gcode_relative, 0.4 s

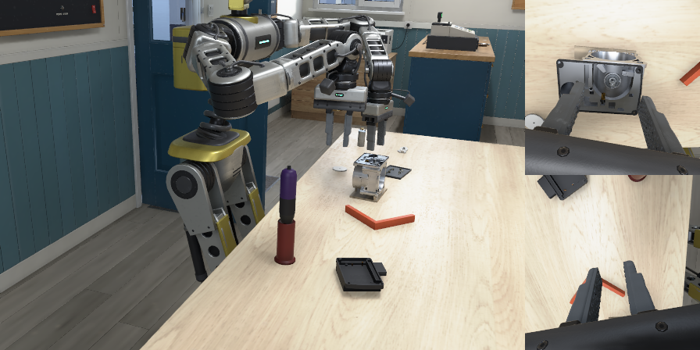R 381 -231 1018, 1 0 -100, -100 -8 -1, 26. L 416 136 921, 3 -1 -100, -24 -97 0, 60. Base. Camera 626 -1400 1338, -32 89 -33, 94 35 3

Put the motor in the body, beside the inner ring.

T2 G91 G1 X0.1 Y0.2 Z4.5
